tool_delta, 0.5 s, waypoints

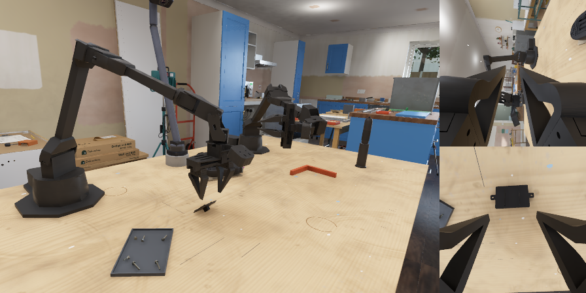R -10 272 626, -1 100 0, 69 0 73, 66. L 145 122 850, -100 1 -7, 1 100 1, 19. Camera 337, 1 23 97, 100 -4 0

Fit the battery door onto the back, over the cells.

R510500536500502501499 L500500500
